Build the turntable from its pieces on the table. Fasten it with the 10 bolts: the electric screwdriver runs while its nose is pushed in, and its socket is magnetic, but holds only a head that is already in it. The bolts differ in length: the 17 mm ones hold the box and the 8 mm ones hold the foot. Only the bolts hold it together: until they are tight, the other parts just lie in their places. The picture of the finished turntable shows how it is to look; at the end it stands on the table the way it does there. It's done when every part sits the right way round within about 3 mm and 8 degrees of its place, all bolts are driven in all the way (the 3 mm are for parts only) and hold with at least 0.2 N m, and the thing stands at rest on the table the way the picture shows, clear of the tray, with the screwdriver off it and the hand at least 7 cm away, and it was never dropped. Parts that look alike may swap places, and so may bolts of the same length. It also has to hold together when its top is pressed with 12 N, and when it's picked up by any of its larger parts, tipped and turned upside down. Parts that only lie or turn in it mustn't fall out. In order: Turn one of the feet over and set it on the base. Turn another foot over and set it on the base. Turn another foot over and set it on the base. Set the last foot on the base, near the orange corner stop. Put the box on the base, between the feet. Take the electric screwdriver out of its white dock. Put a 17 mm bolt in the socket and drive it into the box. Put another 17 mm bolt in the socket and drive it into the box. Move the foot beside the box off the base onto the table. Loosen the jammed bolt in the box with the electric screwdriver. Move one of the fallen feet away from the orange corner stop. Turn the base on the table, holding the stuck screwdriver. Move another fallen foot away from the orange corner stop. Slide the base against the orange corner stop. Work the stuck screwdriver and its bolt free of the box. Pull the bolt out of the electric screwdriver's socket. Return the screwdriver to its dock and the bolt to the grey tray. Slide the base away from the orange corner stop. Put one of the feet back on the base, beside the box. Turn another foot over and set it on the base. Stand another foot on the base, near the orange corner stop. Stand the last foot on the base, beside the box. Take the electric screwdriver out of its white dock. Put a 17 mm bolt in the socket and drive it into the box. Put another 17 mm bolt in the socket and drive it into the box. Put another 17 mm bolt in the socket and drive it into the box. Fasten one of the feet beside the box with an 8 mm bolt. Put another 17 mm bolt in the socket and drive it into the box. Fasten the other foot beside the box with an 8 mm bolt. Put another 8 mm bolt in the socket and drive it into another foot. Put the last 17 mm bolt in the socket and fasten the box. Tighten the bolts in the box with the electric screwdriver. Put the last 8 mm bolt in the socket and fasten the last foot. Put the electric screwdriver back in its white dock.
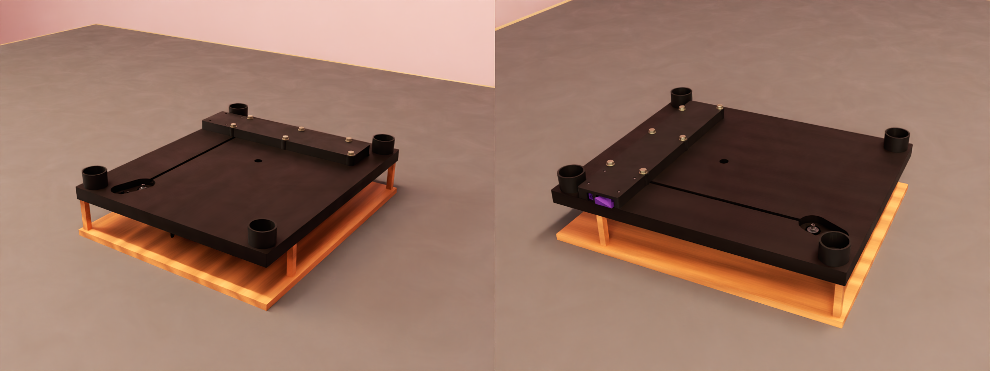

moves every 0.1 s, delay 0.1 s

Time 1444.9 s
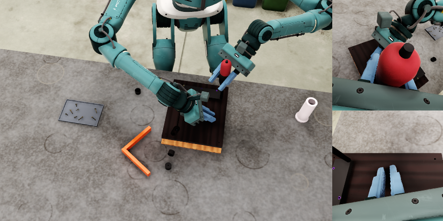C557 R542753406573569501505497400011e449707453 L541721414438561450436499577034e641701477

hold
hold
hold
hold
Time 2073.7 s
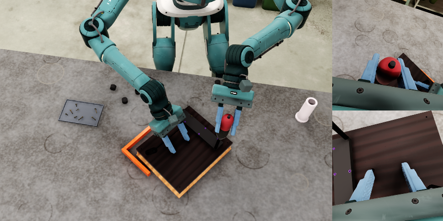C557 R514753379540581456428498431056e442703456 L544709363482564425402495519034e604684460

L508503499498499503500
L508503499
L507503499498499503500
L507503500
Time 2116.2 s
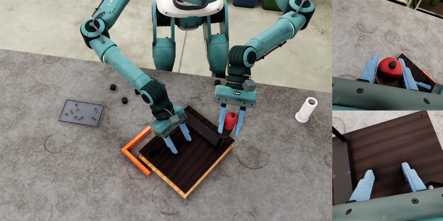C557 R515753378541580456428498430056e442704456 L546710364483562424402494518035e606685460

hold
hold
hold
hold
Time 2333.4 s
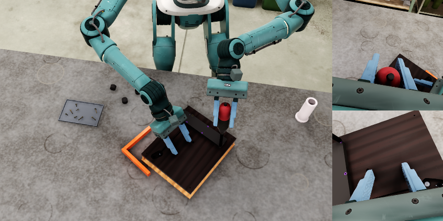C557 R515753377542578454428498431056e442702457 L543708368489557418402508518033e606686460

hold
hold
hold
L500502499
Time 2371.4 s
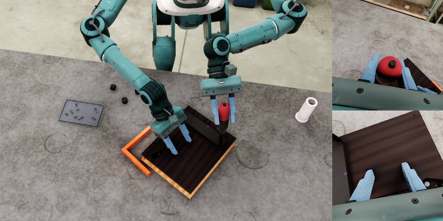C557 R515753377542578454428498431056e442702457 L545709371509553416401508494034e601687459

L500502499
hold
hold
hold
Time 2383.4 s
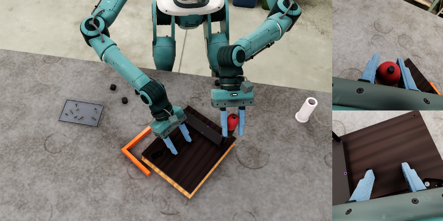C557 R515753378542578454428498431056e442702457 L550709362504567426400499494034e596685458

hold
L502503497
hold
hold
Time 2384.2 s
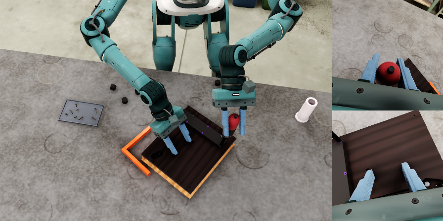C557 R515753378542578454428498431056e442702457 L551709362504567426400499494034e596686458

hold
hold
hold
L500504497
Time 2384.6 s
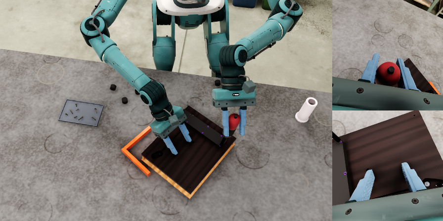C557 R515753378542578454428498431056e442702457 L550709362503567426400499494034e596686458

L501503497
hold
hold
hold
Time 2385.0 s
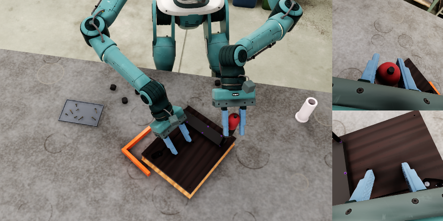C557 R515753378542578454428498431056e442702457 L550709362504567426400499494034e596686458

hold
hold
hold
hold
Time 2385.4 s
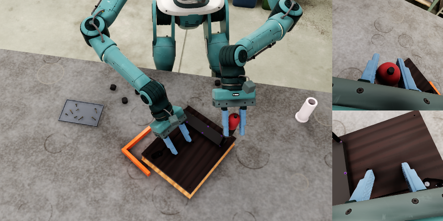C557 R515753378542578454428498431056e442702457 L550709362504567426400499494034e596685458

hold
hold
hold
hold
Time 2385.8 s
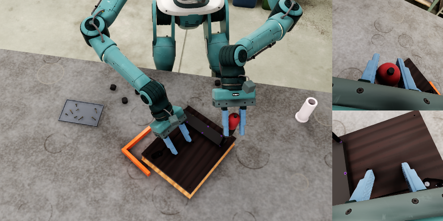C557 R515753378542578454428498431056e442702457 L551709362504567426400499494034e596685458

L501503497499500500500
L503503499499500501500
L504503500499500501500
L505503500499500501500
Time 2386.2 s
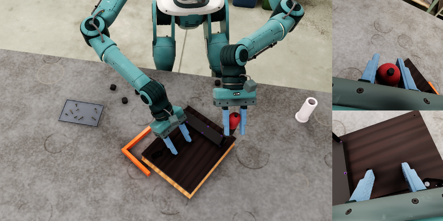C557 R515753378542578454428498431056e442702457 L551709363502567425400497494034e598686459

L505502500498500502500
L506502501497500502500
L506503501498500501500
L505503500
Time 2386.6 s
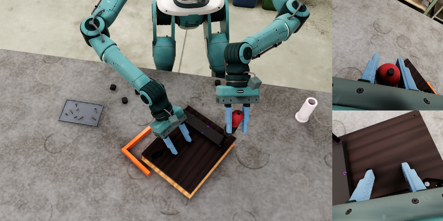C557 R515753378542578454428498431056e442702457 L553709364499564424400492494034e604688459

hold
L503503498
L503503498499500500500
L503503498
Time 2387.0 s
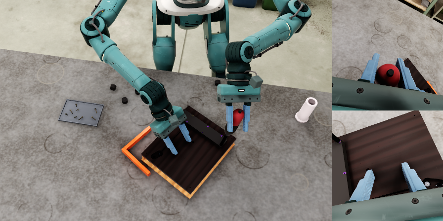C557 R515753378542578454428498431056e442702457 L554709365499564424401492494034e605688460

L502502498
L501502498498500499500
L501502499
L502503499
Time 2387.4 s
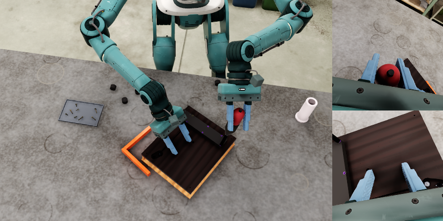C557 R515753378542578454428498431056e442702457 L554708366499563423401491494034e606688460

L501503499499499499500
hold
L501503498499500499500
hold
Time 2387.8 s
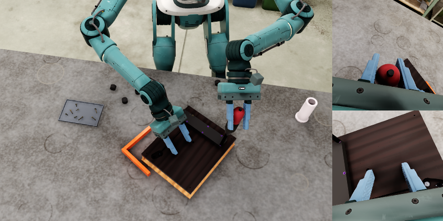C557 R515753378542578454428498431056e442702457 L554708366499563422401491494034e606688460

hold
hold
hold
L501503497
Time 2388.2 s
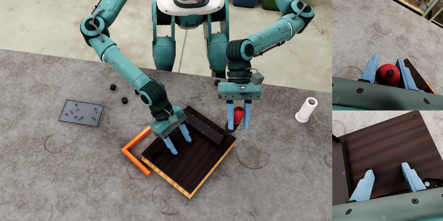C557 R515753378542578454428498431056e442702457 L554708367499562422401490494034e607689460

hold
hold
hold
hold
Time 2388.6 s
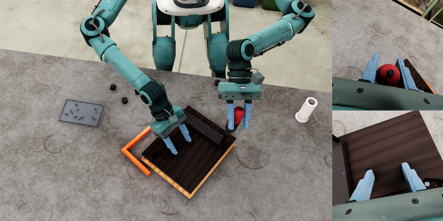C557 R515753378542578454428498431056e442702457 L554708367499563422401490494034e607689460

hold
hold
hold
hold
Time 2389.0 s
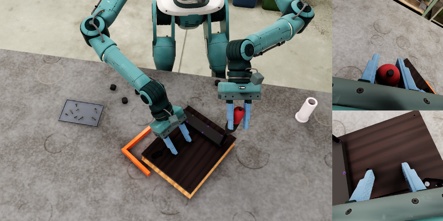C557 R516753377542578453428498431056e442702457 L553708367498562422401490495034e607689460

hold
hold
hold
hold
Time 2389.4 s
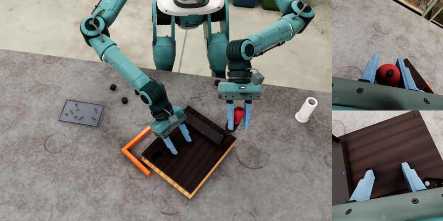C557 R515753378542578454428498431056e442702457 L554708367498563422401490494034e607689460

hold
hold
hold
hold
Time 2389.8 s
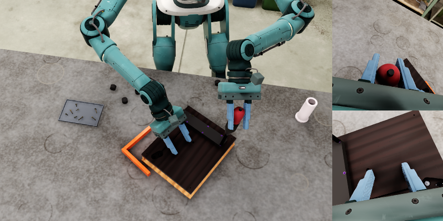C557 R515753378542578454428498431056e442702457 L554708367499563422401490494034e607689460

hold
L501503498
L500502500498500498500
L500502502496500499500
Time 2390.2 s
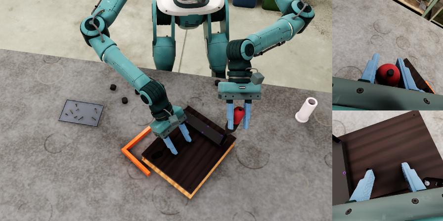C557 R515753378542578454428498431056e442702457 L554708367499562422401490494034e607689460

L500502503496500499500
L500501503496499499500
L498501504495499499500
L499501504496500499500
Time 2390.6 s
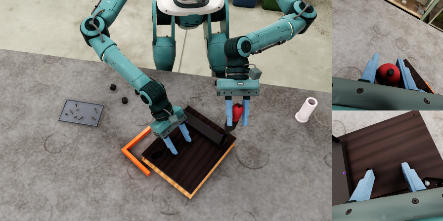C557 R515753378542578454428498431056e442702457 L553708370499557418401490494033e610690461

L499502501497500499500
L499502499
L499502499499500499500
L498503498
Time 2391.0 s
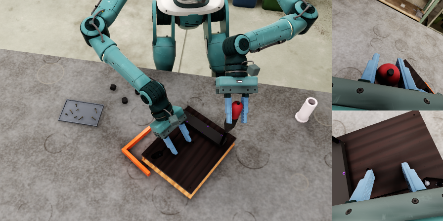C557 R515753378542578454428498431056e442702457 L553707371500555417401491494034e611690461

L498502499499500499500
L498502499
L498502499499500499500
L498502498
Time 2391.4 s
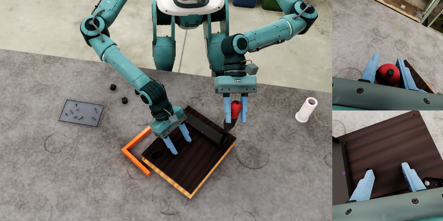C557 R515753378542578454428498431056e442702457 L553707371501554416401492494034e610690461

L498502498499500499500
L498502499
L497502499499500499500
L498503499
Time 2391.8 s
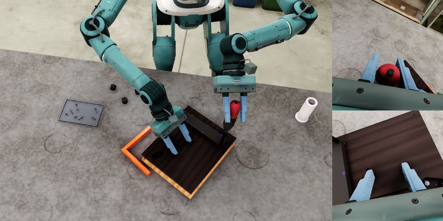C557 R515753378542578454428498431056e442702457 L552707372501554416400493494034e610690461

L498503499499500500500
hold
hold
hold
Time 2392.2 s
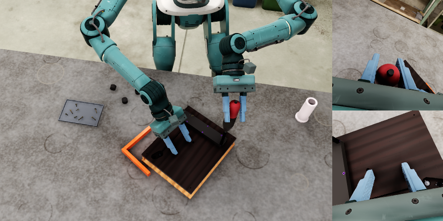C557 R515753378542578454428498431056e442702457 L552707372502553415400493494033e610690461

hold
hold
hold
hold
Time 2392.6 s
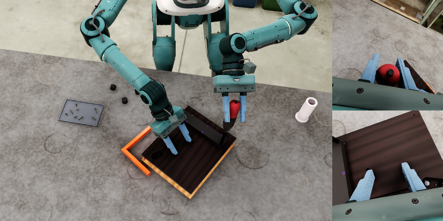C557 R515753378542578454428498431056e442702457 L552707372502553415400493494034e610690461

hold
hold
hold
hold
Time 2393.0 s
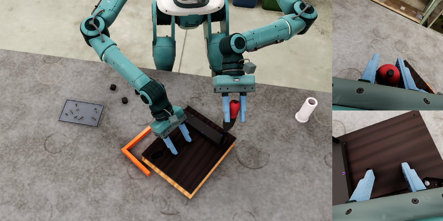C557 R515753378542578454428498431056e442702457 L552707372502553415400493494034e610690461

hold
hold
hold
hold
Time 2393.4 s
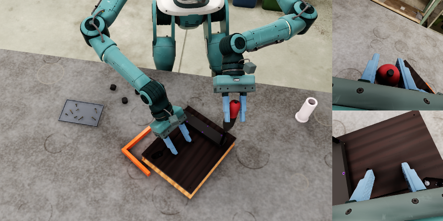C557 R515753378542578454428498431056e442702457 L552707372501553415400493494034e610690461

hold
hold
hold
L499504497
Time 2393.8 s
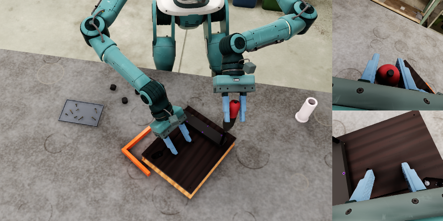C557 R515753378542578454428498431056e442702457 L552707372501553415400493494034e610690461

hold
L499503498
hold
L498502498
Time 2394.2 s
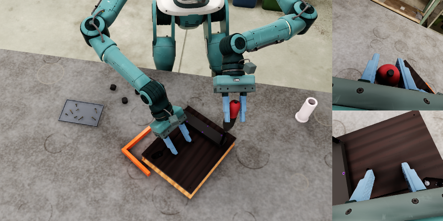C557 R515753378542578454428498431056e442702457 L552707372501553415400493494034e610690461

L496502499499500499500
L494502499499500498500
L493502499498500498500
L493502499498500498500
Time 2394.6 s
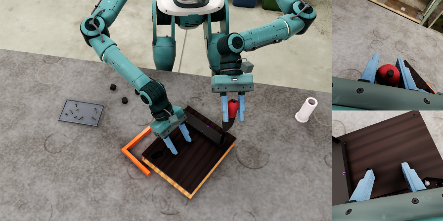C557 R515753378542578454428498431056e442702457 L550707372503552414400496494034e609690461

L493501499499500498500
L492501498
L494502498500501499500
L496503498
